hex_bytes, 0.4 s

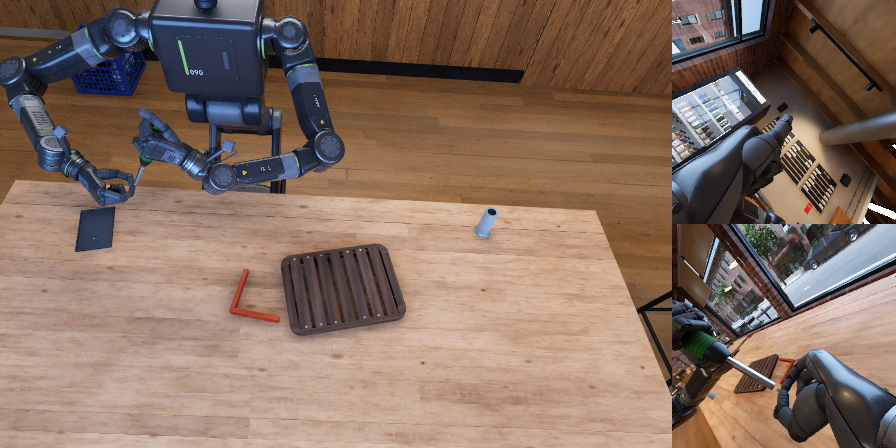R -454 902 786, 93 28 22, 21 7 -98, 0, tips 19 41 106, 19 53 107, 6 45 63, -10 43 56, -22 42 51. L -395 699 835, -56 -37 74, 58 47 67, 0, tips 65 -95 79, 22 -33 65, 5 -30 62, -11 -27 57, -27 -39 72. Base. Camera 1881, 4 79 61, 100 -6 0

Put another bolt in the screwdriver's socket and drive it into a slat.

85580381983F7F180CFFF800800800800800800800800800800800800800800800800800800800800800FFF800800800800800800800800800800800800800800800800800800
